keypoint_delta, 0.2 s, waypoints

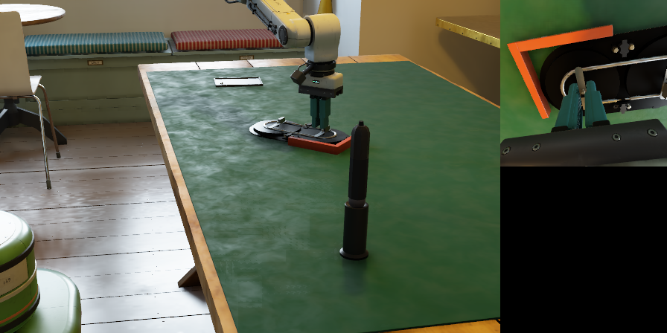R 171 531 1786, 2 100 4, -85 0 52, 11. Base. Camera 578, 0 34 94, 100 0 0

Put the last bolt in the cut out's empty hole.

R480469545508499513487499494 B500500500
